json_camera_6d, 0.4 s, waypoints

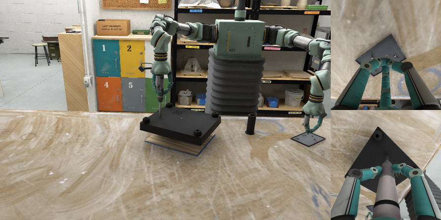R -20 -86 1286, 0 94 35, 30 -34 89, 23, tips 0 -18 145, 21 11 146, -15 8 145. L 694 98 1325, -1 93 37, -88 16 -44, 0, tips 0 4 146, 4 -1 146, -5 -4 146. Base. Camera 641, 1 -93 -38
{"right": {"position": [-0.020, -0.086, 1.286], "rotation": [-0.954, -0.101, 0.281, 0.299, -0.337, 0.893], "gripper": 0.023, "thumb": [0.000, -0.018, 0.145], "index": [0.021, 0.011, 0.146], "middle": [-0.015, 0.008, 0.145]}, "left": {"position": [0.694, 0.098, 1.325], "rotation": [0.469, 0.331, -0.819, -0.883, 0.164, -0.440], "gripper": 0.000, "thumb": [0.000, 0.004, 0.146], "index": [0.004, -0.001, 0.146], "middle": [-0.005, -0.004, 0.146]}, "base": [0.000, 0.000, 0.000]}

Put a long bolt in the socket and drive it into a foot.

{"right": {"position": [-0.020, -0.063, 1.296], "rotation": [-0.955, -0.099, 0.281, 0.298, -0.347, 0.889], "gripper": 0.022, "thumb": [0.000, 0.011, 0.127], "index": [-0.020, -0.011, 0.114], "middle": [0.021, -0.012, 0.115]}, "left": {"position": [0.694, 0.099, 1.324], "rotation": [0.470, 0.333, -0.818, -0.883, 0.165, -0.440], "gripper": 0.051, "thumb": [0.000, -0.027, 0.121], "index": [-0.032, 0.019, 0.108], "middle": [0.032, 0.019, 0.107]}, "base": [0.000, 0.000, 0.000]}
